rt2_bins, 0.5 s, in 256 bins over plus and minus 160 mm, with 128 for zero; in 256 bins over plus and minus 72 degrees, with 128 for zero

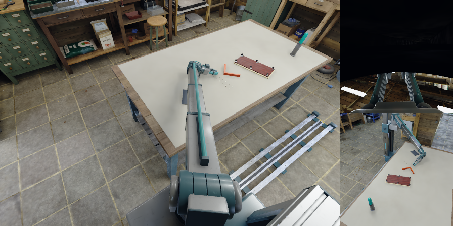R 736 -778 28, -35 -86 -37, 93 -37 0, 17. Base. Camera 18 130 902, 51 -33 -79, -54 -84 0

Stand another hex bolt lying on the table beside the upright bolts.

0 126 128 121 128 128 129 230 128 128 128
